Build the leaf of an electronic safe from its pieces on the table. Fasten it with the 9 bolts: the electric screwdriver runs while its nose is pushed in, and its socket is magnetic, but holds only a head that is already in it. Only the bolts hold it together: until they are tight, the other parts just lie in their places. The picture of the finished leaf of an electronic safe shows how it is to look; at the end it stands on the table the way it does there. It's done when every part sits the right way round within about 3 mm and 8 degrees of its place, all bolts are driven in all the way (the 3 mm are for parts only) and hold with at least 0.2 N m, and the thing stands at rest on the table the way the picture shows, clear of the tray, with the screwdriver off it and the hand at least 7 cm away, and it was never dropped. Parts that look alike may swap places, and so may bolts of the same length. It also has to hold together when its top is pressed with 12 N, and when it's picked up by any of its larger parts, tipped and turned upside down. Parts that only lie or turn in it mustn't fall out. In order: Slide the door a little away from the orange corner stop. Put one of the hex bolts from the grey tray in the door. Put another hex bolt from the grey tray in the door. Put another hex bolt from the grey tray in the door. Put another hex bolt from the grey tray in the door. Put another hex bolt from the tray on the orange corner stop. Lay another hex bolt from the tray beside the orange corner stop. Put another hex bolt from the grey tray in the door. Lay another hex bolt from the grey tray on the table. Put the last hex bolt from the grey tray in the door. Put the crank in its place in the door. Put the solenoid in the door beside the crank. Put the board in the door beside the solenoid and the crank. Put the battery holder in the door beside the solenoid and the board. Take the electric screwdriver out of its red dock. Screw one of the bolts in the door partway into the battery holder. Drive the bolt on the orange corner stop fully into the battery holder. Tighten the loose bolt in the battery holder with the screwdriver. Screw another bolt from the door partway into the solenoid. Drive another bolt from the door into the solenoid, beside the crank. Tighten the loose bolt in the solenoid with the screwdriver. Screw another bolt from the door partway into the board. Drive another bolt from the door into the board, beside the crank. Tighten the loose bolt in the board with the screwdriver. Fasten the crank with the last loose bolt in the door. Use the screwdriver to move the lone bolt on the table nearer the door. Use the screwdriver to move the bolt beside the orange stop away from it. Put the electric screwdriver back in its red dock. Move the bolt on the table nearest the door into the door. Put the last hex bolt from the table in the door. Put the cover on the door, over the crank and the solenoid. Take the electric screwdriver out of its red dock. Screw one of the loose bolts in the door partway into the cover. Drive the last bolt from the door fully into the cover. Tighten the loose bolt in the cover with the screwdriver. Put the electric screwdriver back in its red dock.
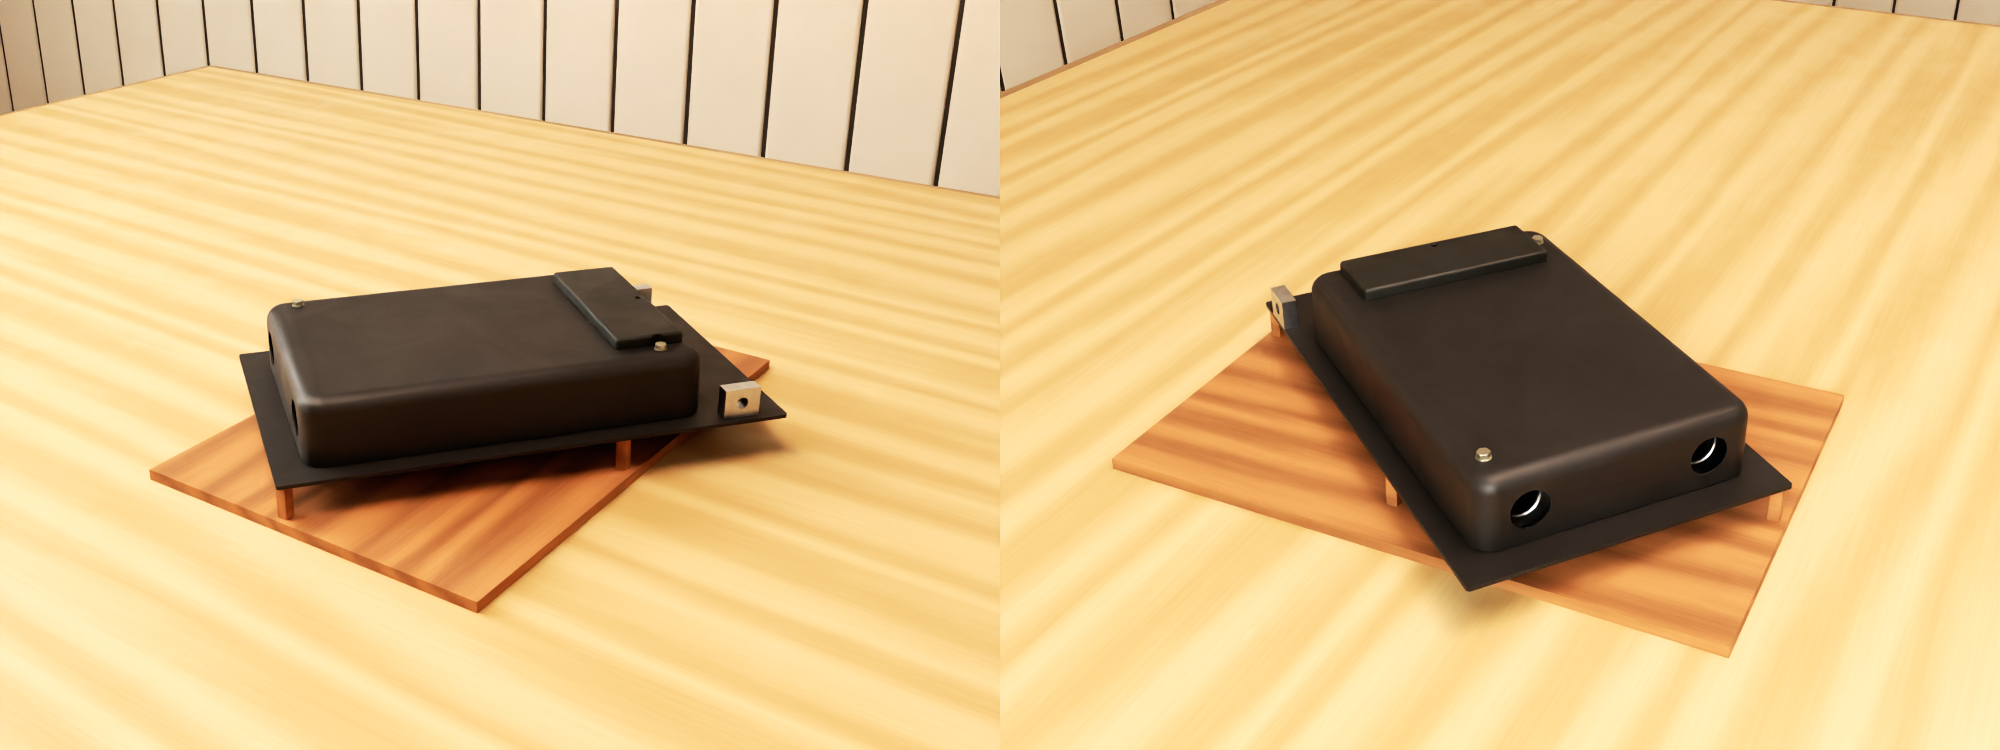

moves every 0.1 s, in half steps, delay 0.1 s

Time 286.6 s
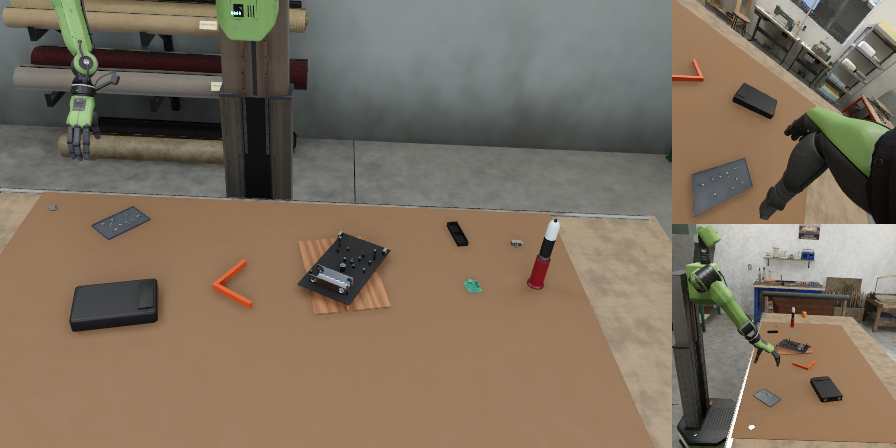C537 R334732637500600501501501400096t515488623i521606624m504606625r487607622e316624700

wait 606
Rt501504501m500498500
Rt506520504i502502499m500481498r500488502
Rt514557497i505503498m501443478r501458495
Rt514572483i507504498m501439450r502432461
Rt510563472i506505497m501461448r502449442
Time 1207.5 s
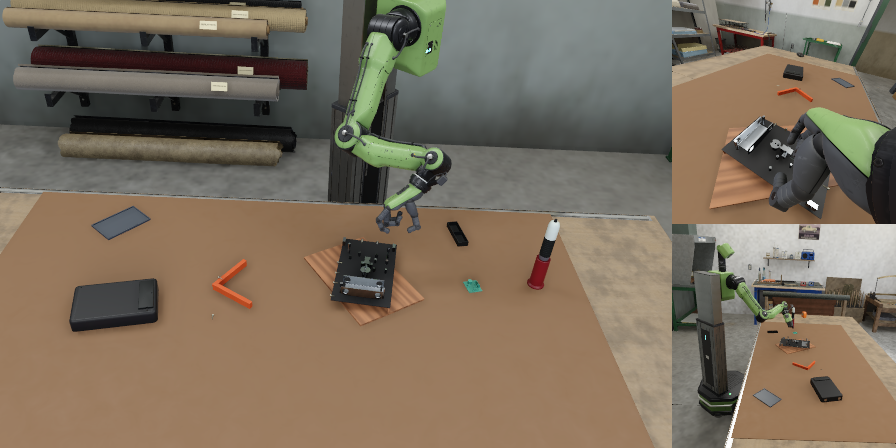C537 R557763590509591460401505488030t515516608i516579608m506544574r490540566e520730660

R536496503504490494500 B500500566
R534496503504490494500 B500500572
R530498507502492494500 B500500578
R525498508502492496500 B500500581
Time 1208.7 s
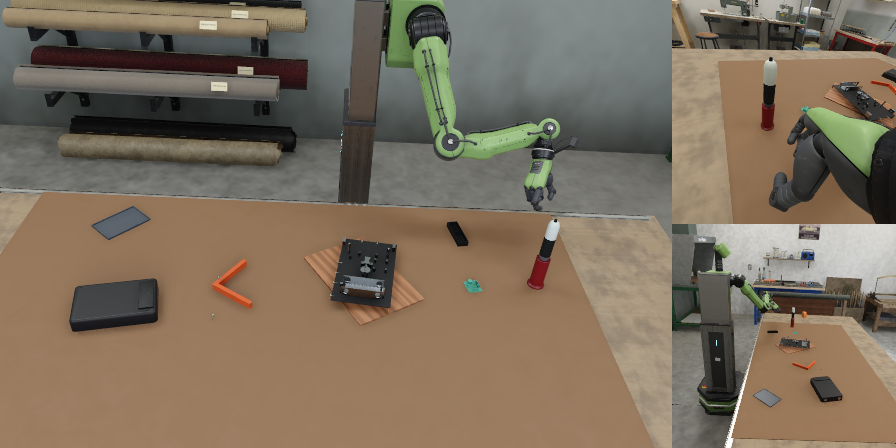C537 R671763636537591484439511422030t515516608i516579608m506544574r490540566e597732664

R481502485496506502500 B500500557
R482502481496508502500 B500500549
R479502478493510502500 B500500540
R477502475493510502500 B500500531
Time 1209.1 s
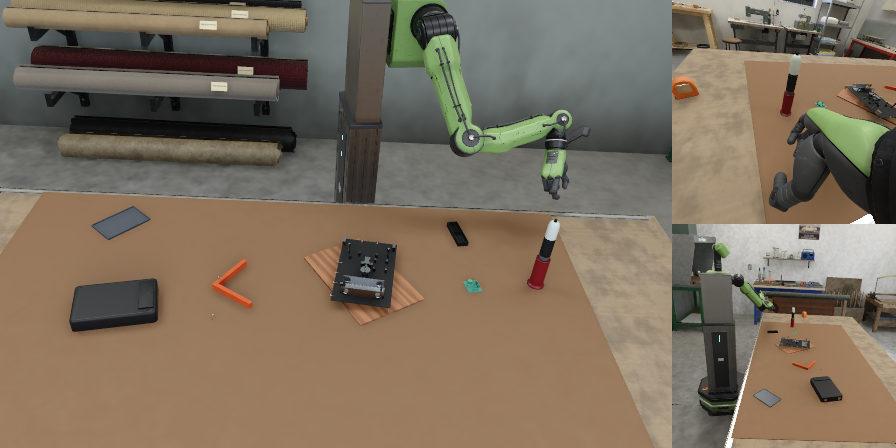C537 R684763650537591484446508416030t515516608i516579608m506544574r490540566e609731669

R475504471493510502500 B500500520
R475504468492510503500
R474506466492510503500
R477506472493510501500
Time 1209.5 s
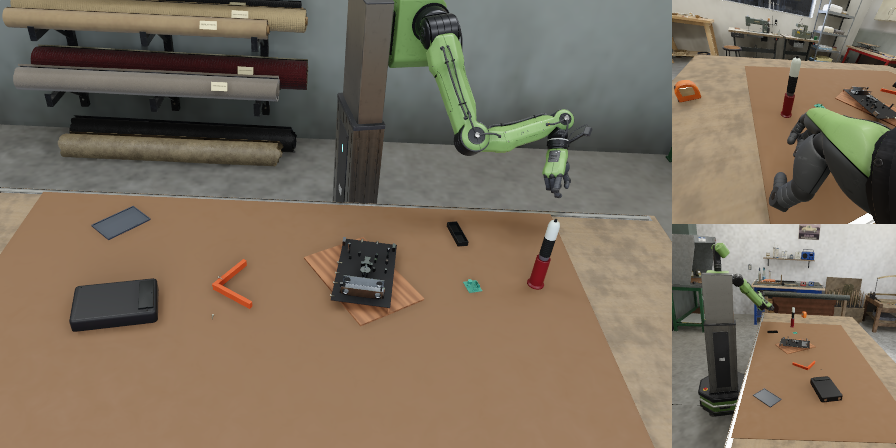C537 R683764649536591479444503417030t515516608i516579608m506544574r490540566e610730668

R486502483496508501500
R493500493
hold
hold
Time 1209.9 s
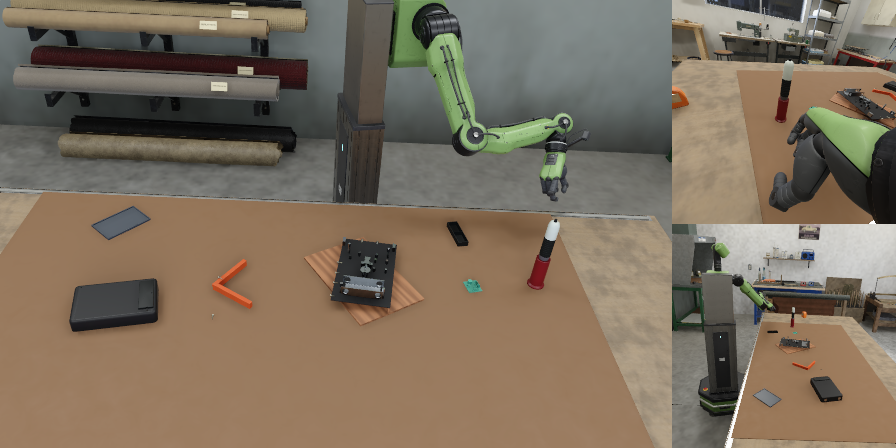C537 R681764645534591475440500420030t515516608i516579608m506544574r490540566e608729666

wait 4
E499500
E487498
E461492
E430486
E409481
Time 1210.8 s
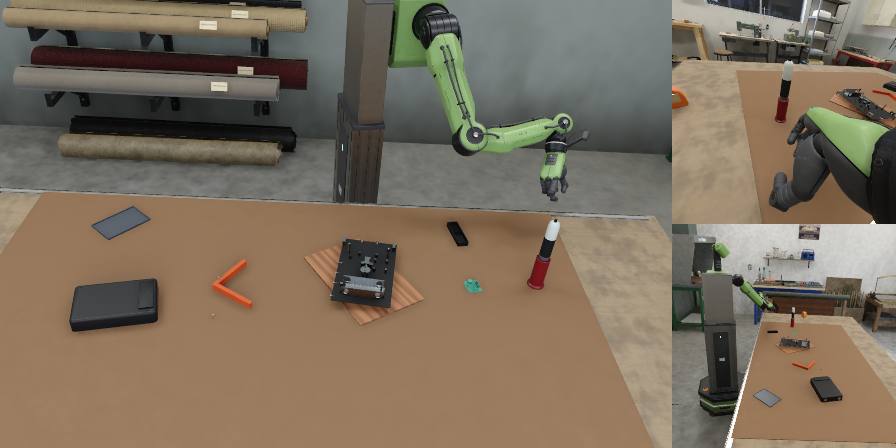C537 R680764645534591475440500420030t515516608i516579608m506544574r490540566e608729666

E409481
E432486
hold
hold
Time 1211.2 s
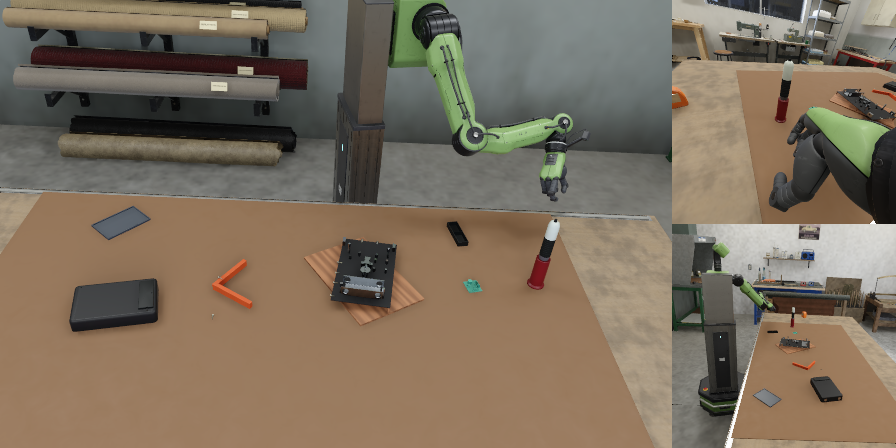C537 R680764645534591475440500420030t515516608i516579608m506544574r490540566e608729666

hold
hold
hold
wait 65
R496488499497498497500
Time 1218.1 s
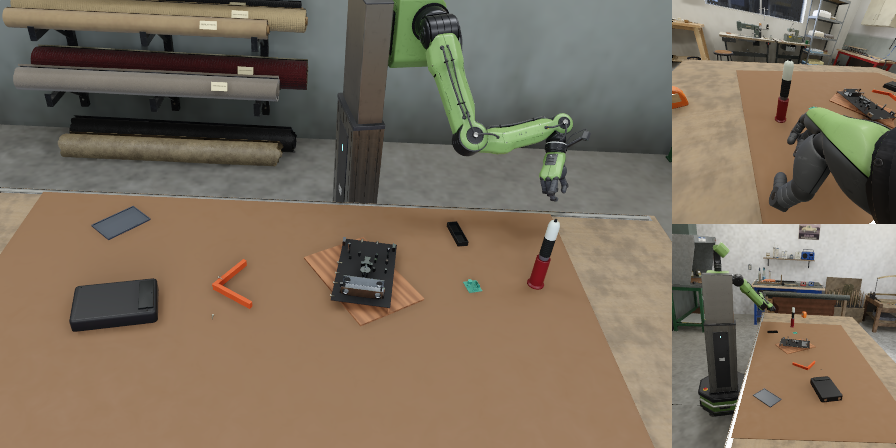C537 R680764645534591475440500420030t515516608i516579608m506544574r490540566e608729666

R492464499489492488500
R485444501483486482500
R477436507482480479500
R473460499482478484500
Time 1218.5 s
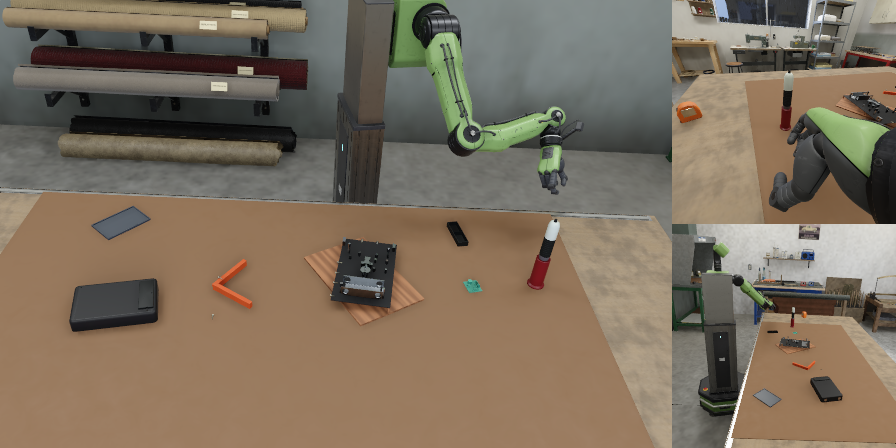C537 R679756645544585470446499416030t515516608i516579608m506544574r490540566e604726661

R472502476484482492500
R470540450487488502500
R470562433489494507500
R466570425492498510500
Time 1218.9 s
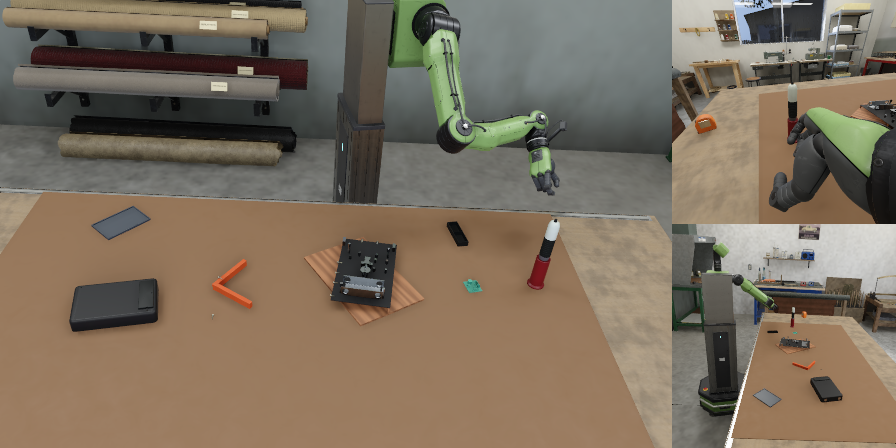C537 R673757639551580467456491411030t515516608i516579608m506544574r490540566e594718652

R463570422494500511500
R458566425494500511500
R451560425494498511500
R447552425494498511500
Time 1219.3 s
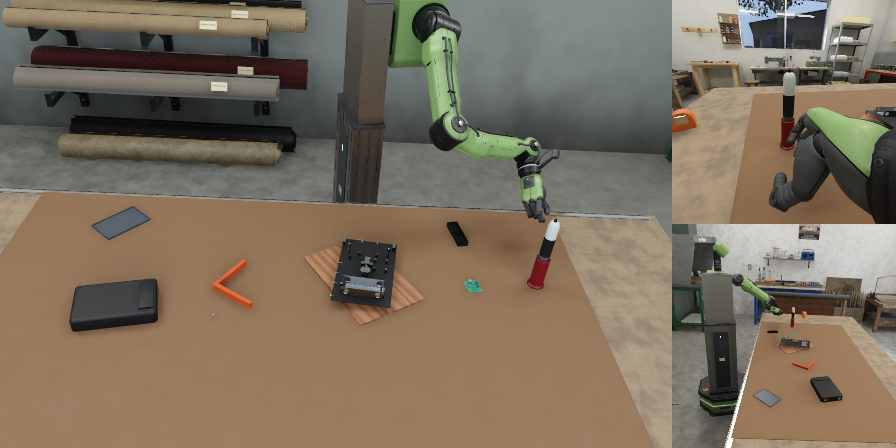C537 R665772623545582464457484411030t515516608i516579608m506544574r490540566e588714648

R444546422494498511500
R442542422495500509500
R439536418495500509500
R437530418494498511500
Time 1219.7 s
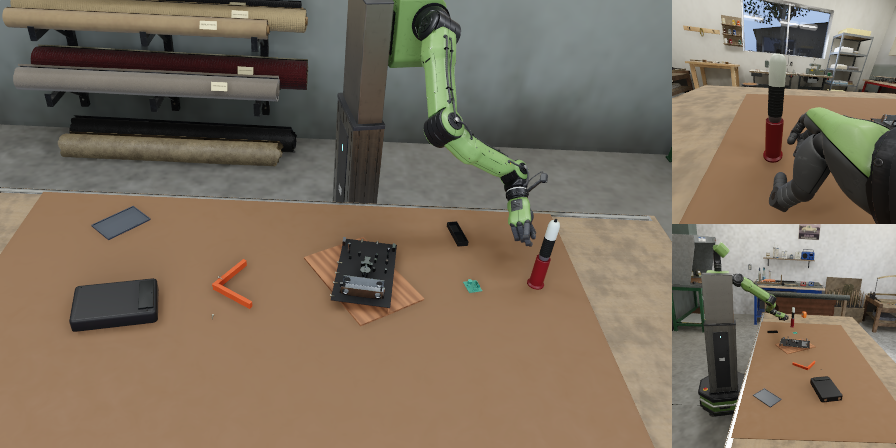C537 R651782604539583461460477411030t515516608i516579608m506544574r490540566e582709645

R434522419494498511500
R432516420494498511500
R430510420495498509500
R426506418494498511500
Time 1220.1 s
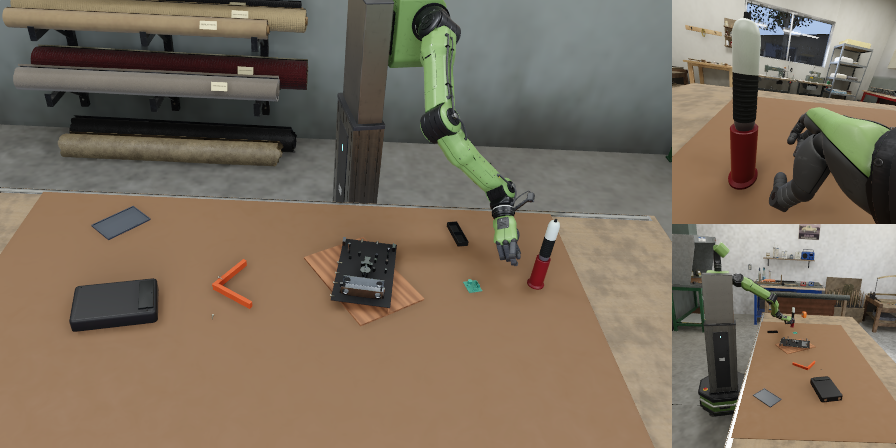C537 R639786589534584458463471412030t515516608i516579608m506544574r490540566e580705643

R422502417496498511500
R424498420496498511500
R431490424497498509500
R437490430501494509500
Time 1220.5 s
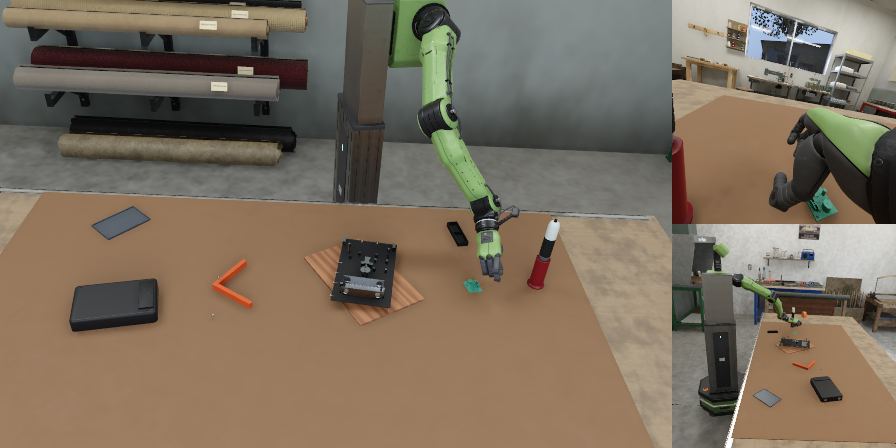C537 R622786570528585456468466412030t515516608i516579608m506544574r490540566e577700641

R444492439508486509500
R455496453516478508500
R473498468523474506500
R485500482526472504500
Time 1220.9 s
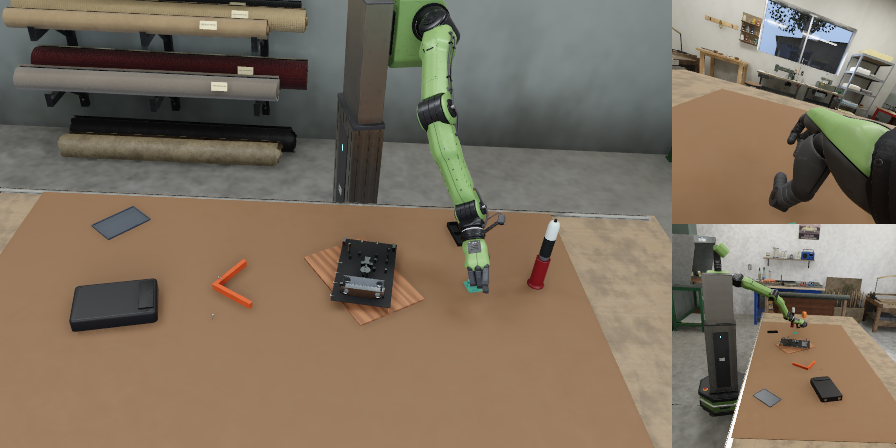C537 R613785561528590467480472406030t515516608i516579608m506544574r490540566e575696640

R491500495526474504500
R493496502528474503500
R495492509528474503500
R494488513530472504500
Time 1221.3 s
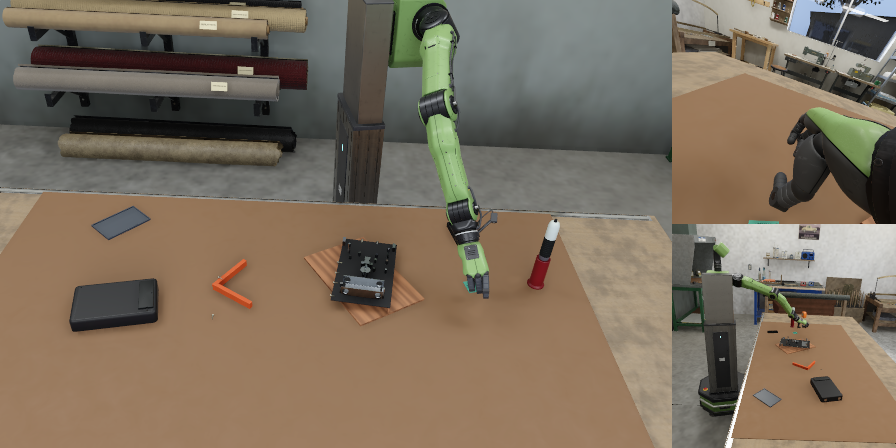C537 R611785561530595491499491400030t515516608i516579608m506544574r490540566e575692638

R494486519531472502500
R492482525531474502500
R492478529528474503500
R489476532528474503500
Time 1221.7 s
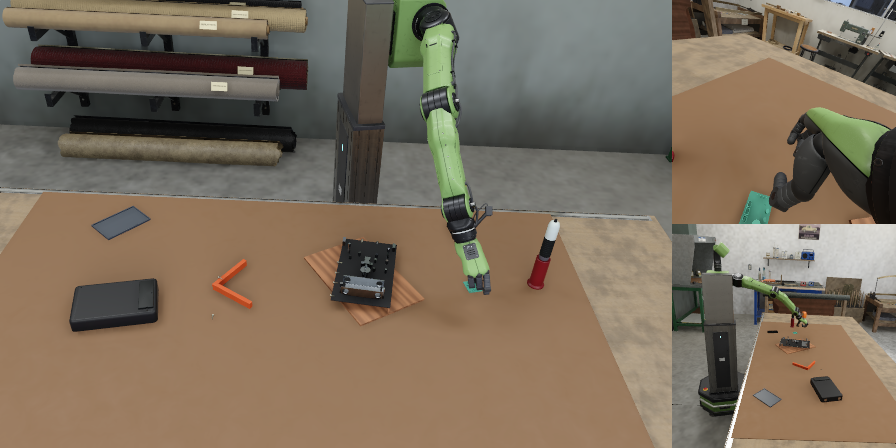C537 R610782566528595517518512402030t515516608i516579608m506544574r490540566e576690638

R485474537529474501500
R482484542527476503500
R478502547521478507500
R482526540508486509500
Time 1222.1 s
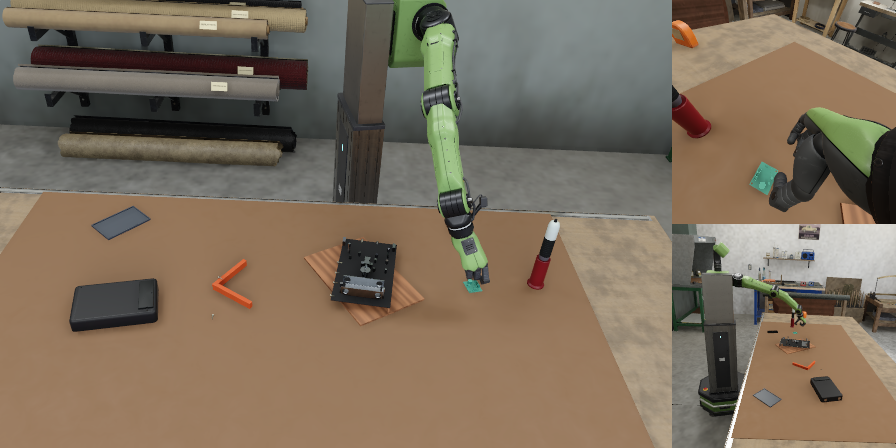C537 R606779576519590540535532412030t515516608i516579608m506544574r490540566e576687637

R489548526491498508500
R496554513481506506500
R497548509479508506500
R497532508484506505500
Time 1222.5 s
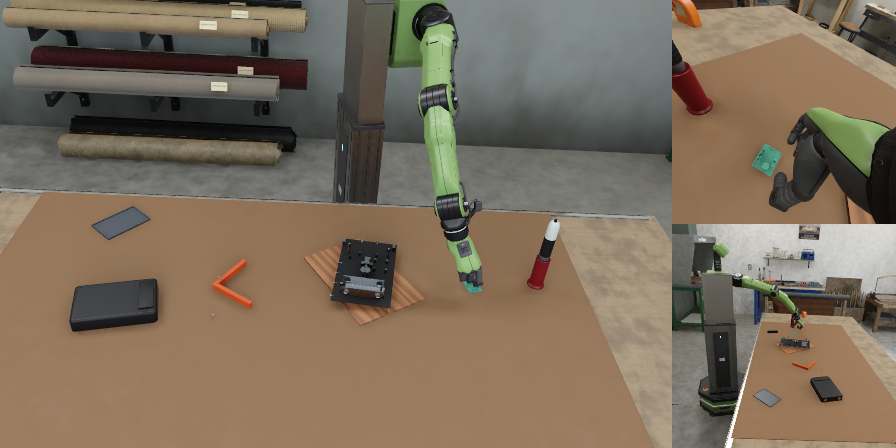C537 R604788579515593533534527410030t515516608i516579608m506544574r490540566e574688637

R500516506
R499504502497502501500
hold
R500498500
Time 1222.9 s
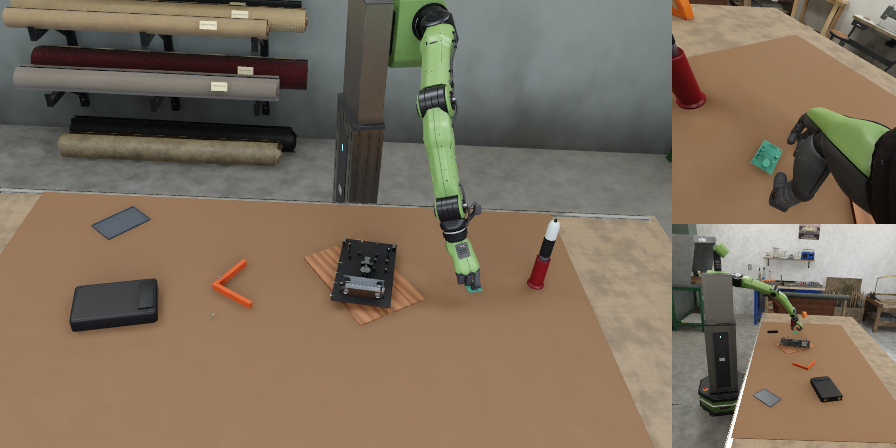C537 R604791580514595527531522408030t515516608i516579608m506544574r490540566e573688637

hold
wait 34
R509504503496502501500
R521512505489504501500
R534516507481506500500
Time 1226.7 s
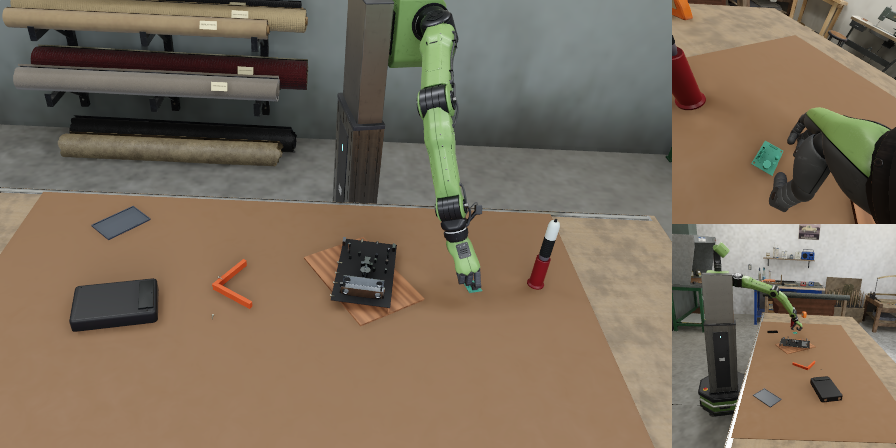C537 R605792580514596526530521407030t515516608i516579608m506544574r490540566e574688637

R535518508477508501500
R529520508477506499500
R515524507482504496500
R505524504489502496500
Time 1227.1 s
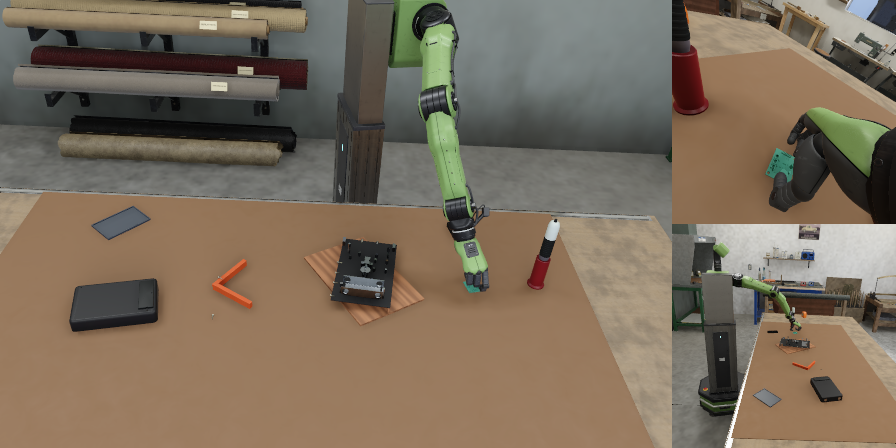C537 R611796581515598510526506404030t515516608i516579608m506544574r490540566e574689637

R501522504492500497500
R501514503
hold
hold
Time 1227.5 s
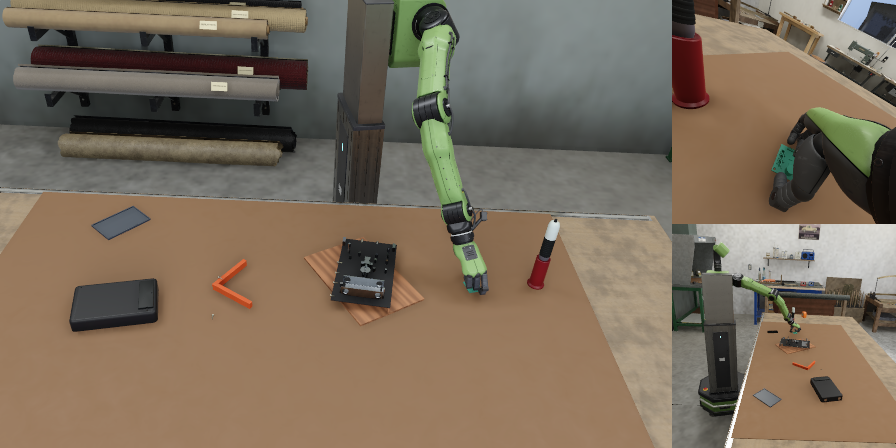C537 R612800581516598506526501403030t515516608i516579608m506544574r490540566e572695640

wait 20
R498502499498502499500
R499504497
R499506497499502497500
R501506498
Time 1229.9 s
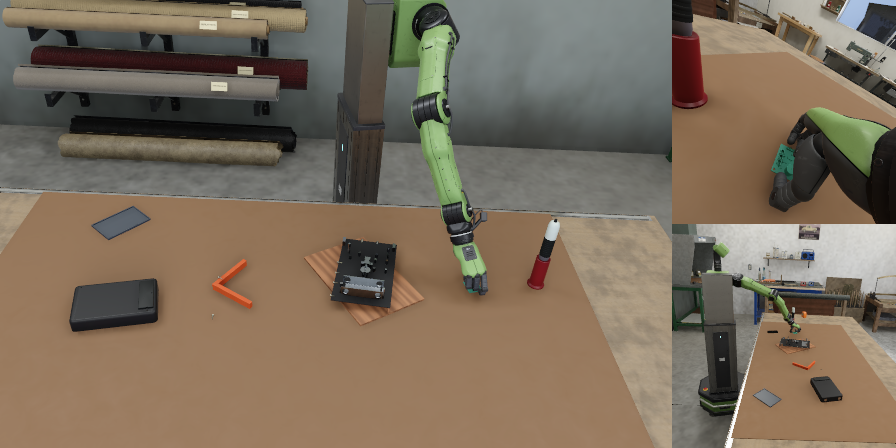C537 R611800581517598505525501403030t515516608i516579608m506544574r490540566e571696640

R500504500
hold
Rt501499500
hold
Rt501499500
hold
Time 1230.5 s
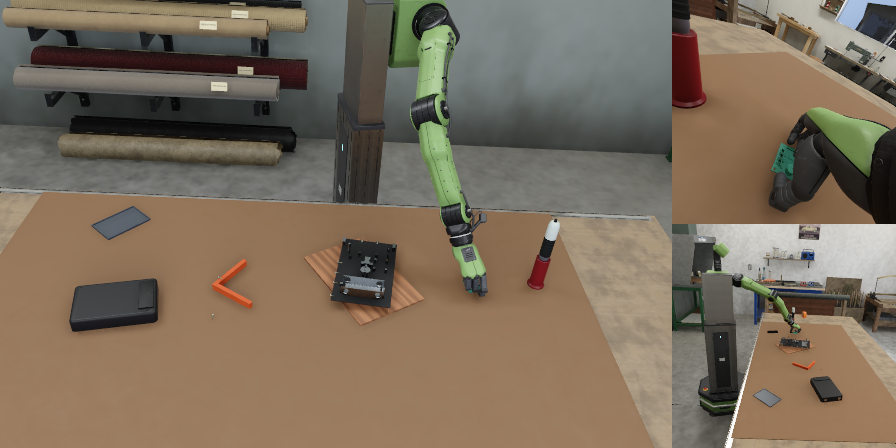C537 R612801580518598505524500403031t516516607i516579608m506544574r490540566e571697641

R502502501
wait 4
Rt501501499i500498499
Rt500503500i500497499m500500499
Rt500507499i500493498m500500497r500500497
R500502500500500500500t500501500i500500501m499500500r500500501
Rt500500499i500500501m500500501r500500501
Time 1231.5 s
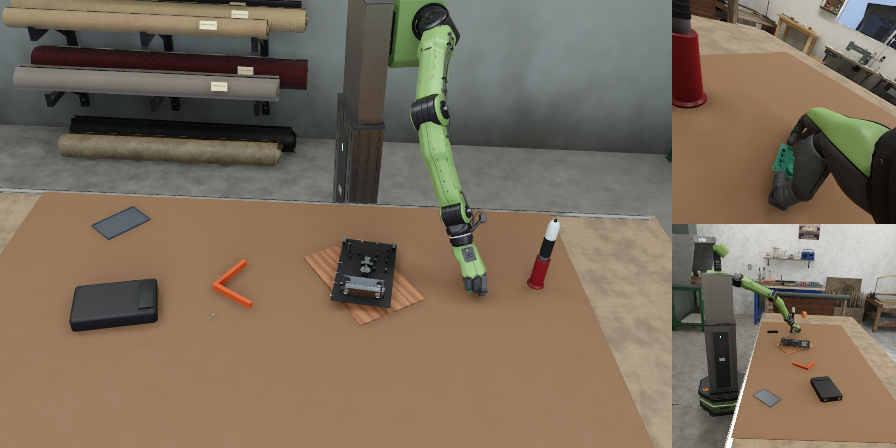C537 R612801581518598505524500403026t516519607i516575607m506544573r490540565e571698641

R500502500m500500502
hold
R499502502t500500501
Rt500501501i500498500
R500504500t500503500i501495499m500500499r500500499
